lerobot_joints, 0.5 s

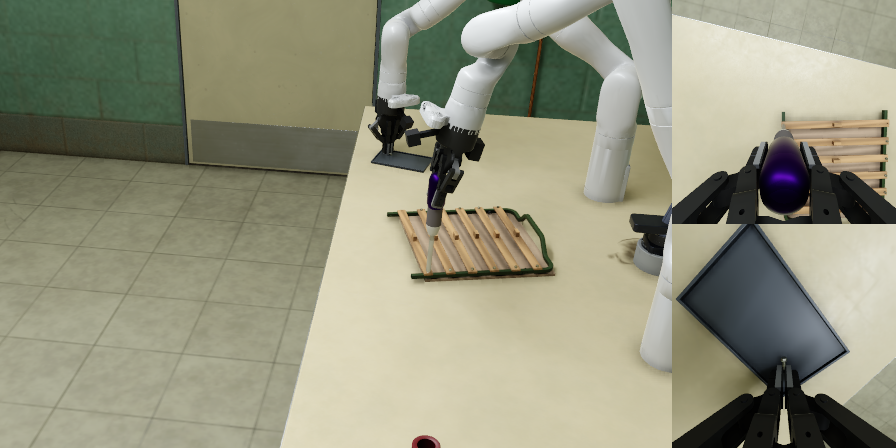R joints -27 55 -22 78 23 51 125, 614 -481 28, 1 0 -100, 82 58 0, 2. L joints 6 25 -31 101 28 51 -63, 491 142 205, 22 4 -98, 23 -97 1, 36. Camera 543 1535 884, 9 -87 -48, -99 -12 3
{"right_j1.pos": -26.6, "right_j2.pos": 54.9, "right_j3.pos": -21.5, "right_j4.pos": 77.6, "right_j5.pos": 22.8, "right_j6.pos": 51.4, "right_j7.pos": 124.6, "right_grip.pos": 2, "left_j1.pos": 6.4, "left_j2.pos": 24.6, "left_j3.pos": -31.0, "left_j4.pos": 101.1, "left_j5.pos": 27.6, "left_j6.pos": 51.3, "left_j7.pos": -63.4, "left_grip.pos": 42}

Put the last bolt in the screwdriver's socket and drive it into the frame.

{"right_j1.pos": -27.6, "right_j2.pos": 51.9, "right_j3.pos": -22.8, "right_j4.pos": 77.0, "right_j5.pos": 19.2, "right_j6.pos": 56.0, "right_j7.pos": 125.8, "right_grip.pos": 0, "left_j1.pos": -8.5, "left_j2.pos": 20.1, "left_j3.pos": -35.9, "left_j4.pos": 110.1, "left_j5.pos": 18.6, "left_j6.pos": 38.4, "left_j7.pos": -51.2, "left_grip.pos": 0}
